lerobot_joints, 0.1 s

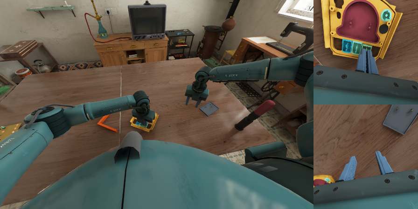R joints 94 53 -121 96 -90 62 74, 460 -304 88, 0 0 -100, -53 -85 0, 48. L joints 64 12 -91 86 -116 81 44, 415 -8 35, 0 0 -100, -53 -85 0, 2. Torso joints 417. Base. Camera 104 -15 580, 62 -12 -77, -20 -98 0
{"right_j1.pos": 94.2, "right_j2.pos": 53.2, "right_j3.pos": -121.1, "right_j4.pos": 95.6, "right_j5.pos": -89.9, "right_j6.pos": 62.4, "right_j7.pos": 73.8, "right_grip.pos": 44, "left_j1.pos": 63.5, "left_j2.pos": 12.2, "left_j3.pos": -91.2, "left_j4.pos": 86.0, "left_j5.pos": -115.8, "left_j6.pos": 81.4, "left_j7.pos": 43.6, "left_grip.pos": 2, "t1.pos": 417.2, "forward.pos": 0.0, "left.pos": 0.0, "turn_left.pos": 0.0}

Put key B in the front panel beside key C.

{"right_j1.pos": 94.2, "right_j2.pos": 53.2, "right_j3.pos": -121.1, "right_j4.pos": 95.5, "right_j5.pos": -89.9, "right_j6.pos": 62.4, "right_j7.pos": 73.7, "right_grip.pos": 44, "left_j1.pos": 63.4, "left_j2.pos": 11.8, "left_j3.pos": -91.5, "left_j4.pos": 85.4, "left_j5.pos": -116.1, "left_j6.pos": 81.4, "left_j7.pos": 43.7, "left_grip.pos": 0, "t1.pos": 417.2, "forward.pos": -0.2, "left.pos": 0.0, "turn_left.pos": 0.0}
